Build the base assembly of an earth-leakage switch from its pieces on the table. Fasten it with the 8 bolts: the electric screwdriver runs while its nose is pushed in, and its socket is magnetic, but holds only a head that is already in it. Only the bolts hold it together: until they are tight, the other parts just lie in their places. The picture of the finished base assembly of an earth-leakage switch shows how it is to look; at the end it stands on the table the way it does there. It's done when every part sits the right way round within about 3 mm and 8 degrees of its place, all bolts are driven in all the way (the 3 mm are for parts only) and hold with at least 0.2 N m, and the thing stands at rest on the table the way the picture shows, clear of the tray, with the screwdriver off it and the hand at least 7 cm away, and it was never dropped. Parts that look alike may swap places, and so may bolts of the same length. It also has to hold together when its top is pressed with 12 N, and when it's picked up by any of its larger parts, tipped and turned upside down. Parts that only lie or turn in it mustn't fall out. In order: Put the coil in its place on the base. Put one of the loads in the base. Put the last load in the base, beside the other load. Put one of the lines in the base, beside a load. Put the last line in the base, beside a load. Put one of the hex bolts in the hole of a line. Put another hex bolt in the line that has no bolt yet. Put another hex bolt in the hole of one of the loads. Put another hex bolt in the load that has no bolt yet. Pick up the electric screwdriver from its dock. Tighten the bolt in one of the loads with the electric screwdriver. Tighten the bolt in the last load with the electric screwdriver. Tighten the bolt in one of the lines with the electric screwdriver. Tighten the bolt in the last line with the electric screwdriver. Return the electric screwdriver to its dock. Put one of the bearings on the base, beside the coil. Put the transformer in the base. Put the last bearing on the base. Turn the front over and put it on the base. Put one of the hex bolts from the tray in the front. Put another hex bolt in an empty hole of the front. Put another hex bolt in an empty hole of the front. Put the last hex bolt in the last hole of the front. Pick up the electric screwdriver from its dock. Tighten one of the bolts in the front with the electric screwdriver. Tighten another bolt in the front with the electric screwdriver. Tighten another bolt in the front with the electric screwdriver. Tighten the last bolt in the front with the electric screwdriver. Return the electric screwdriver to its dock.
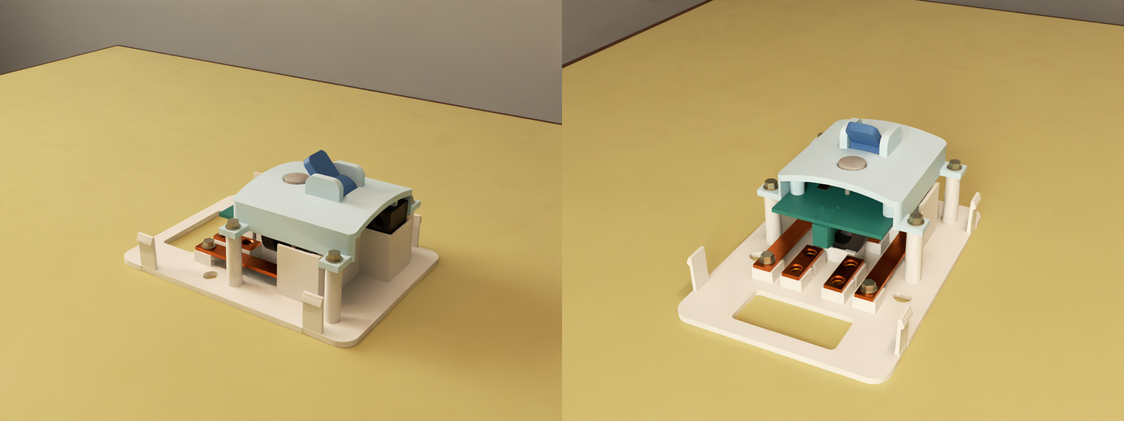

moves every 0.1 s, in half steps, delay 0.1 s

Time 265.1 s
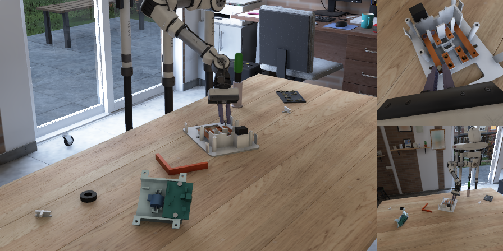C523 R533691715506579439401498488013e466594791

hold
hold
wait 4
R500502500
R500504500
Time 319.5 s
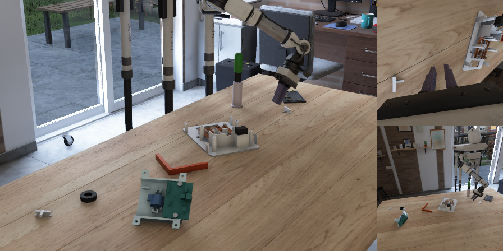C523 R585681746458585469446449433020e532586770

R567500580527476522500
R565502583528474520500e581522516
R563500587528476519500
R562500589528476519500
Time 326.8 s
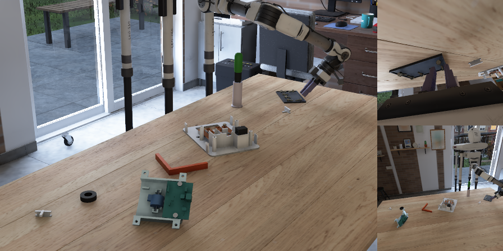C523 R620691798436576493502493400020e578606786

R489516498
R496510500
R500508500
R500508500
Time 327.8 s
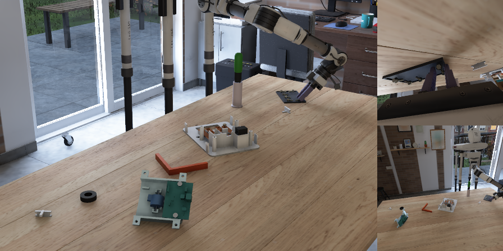C523 R617695798436576493502493400020e577608785

hold
hold
hold
hold
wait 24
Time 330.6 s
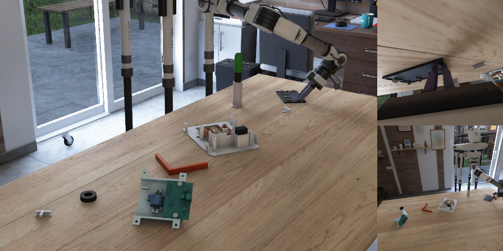C523 R617695798436576493502493400013e577608785

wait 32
R500498500
R498488499
R498470499e496476495
R500452500
R502438501
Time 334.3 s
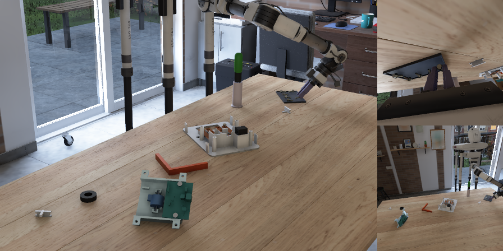C523 R617691798436576493502493400013e576606784

R501432498
R498432492498502499500e488450493
R495432485497502498500e489430498
R489440471493504496500e481428496
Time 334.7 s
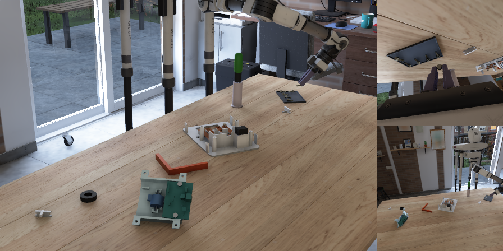C523 R617677797437577493502492400013e574597783

R483450453489508491500
R474470432483512486500
R467488412477514480500e436462475
R463498403475516479500
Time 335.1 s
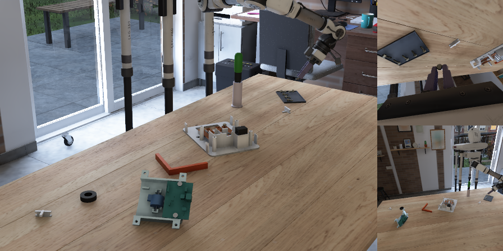C523 R611668782444582487492480402013e563582779

R461500399476516477500
R461502399476516477500
R461502399477518475500
R456502403477518475500
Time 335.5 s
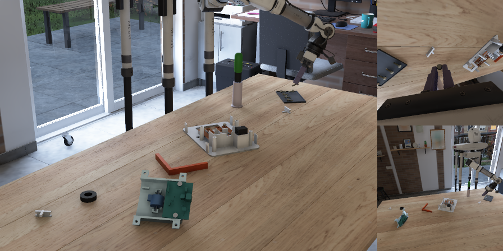C523 R604668763455587480478467408013e551579775

R453502406476518473500
R447502407476518473500e418482494
R443500410479518472500
R439498414482518471500
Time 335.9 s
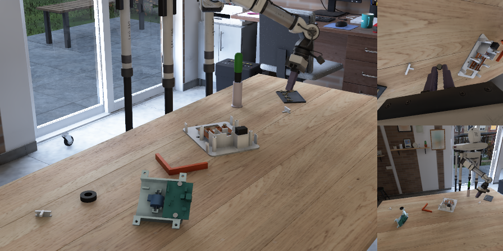C523 R593669743469590470458459419013e533576772

R434498418482520471500
R429500422482520471500
R429500427483518469500
R424500431483518469500
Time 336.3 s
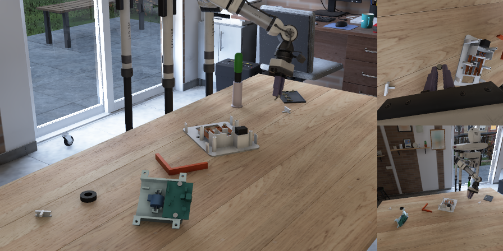C523 R577668723486591460436461434013e508576773

R420500438485518470500e405508524
R417500443486518469500
R415498444487518470500e409512533
R413498443488518468500
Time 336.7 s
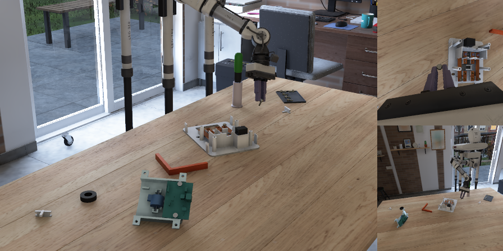C523 R559668710501588452420472447013e488578779

R412498445488518468500
R418504451491516472500e428530537
R428512456492512474500
R444524465493510480500
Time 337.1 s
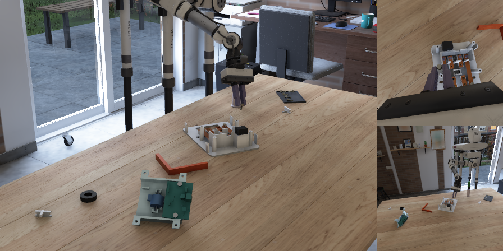C523 R542669700513582445410487459013e472585787

R459532474495508485500e473536515
R473536482497504489500
R481540489500502493500
R490546494500502496500
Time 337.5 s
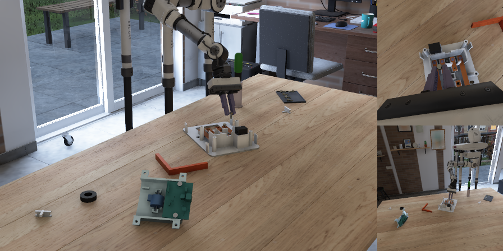C523 R535677695519580443407495463013e468593789

R493546496
R499538497498502499500
R499526497e504516498
R500516500500500500500
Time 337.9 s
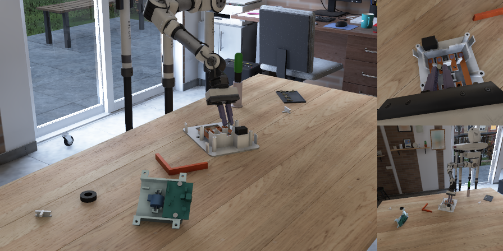C523 R534684695519579442407496464013e468599789

hold
hold
hold
hold
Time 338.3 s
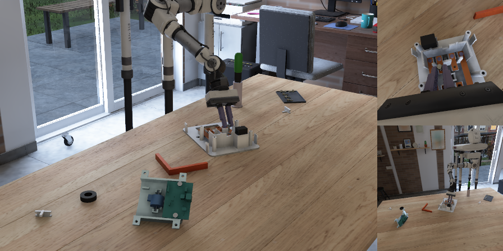C523 R534686695519579442407495464013e468600788

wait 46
R499504502
R497506501
R497510501
R498510499
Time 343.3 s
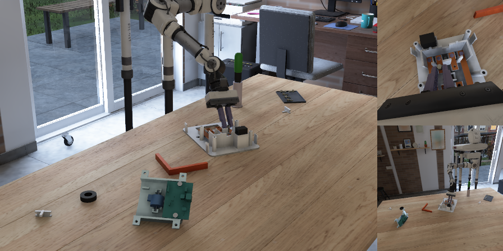C523 R534687695519579442407495464013e468600789

R500512500
R502510501
R502508501
R500506500
